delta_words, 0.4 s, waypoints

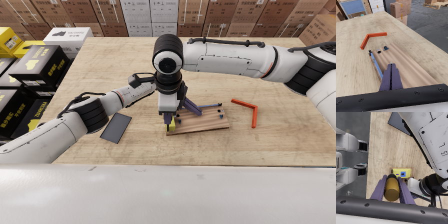R -1 431 243, -1 100 0, 2 0 100, 34. L 154 563 339, 76 60 -23, -29 0 -96, 2. Base. Camera 602, 0 86 52, 100 0 0

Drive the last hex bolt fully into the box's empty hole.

R right 1 up 35 away 1 tipaway 0 close 10 L left 1 up 1 tipaway 0 open 1 B500500500
